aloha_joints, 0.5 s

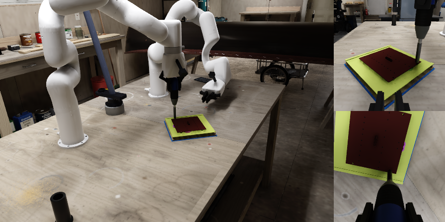R joints 32 2 18 121 0 57 -94, 357 30 190, -1 1 -100, -58 -82 0, 36. L joints -44 32 26 134 62 74 -158, 434 218 78, 1 -98 -20, -100 -1 0, 12. Camera 950 -951 555, -50 77 -39, 85 53 -4
[-0.761, 0.552, 0.453, 2.336, 1.077, 1.288, -2.761, 0.13, 0.558, 0.035, 0.321, 2.118, -0.001, 0.994, -1.647, 0.41]

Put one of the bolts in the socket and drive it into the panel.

[-0.625, 0.336, 0.613, 2.592, 1.366, 1.051, -2.818, 0.14, 0.558, 0.039, 0.321, 2.130, -0.003, 0.976, -1.646, 0.23]
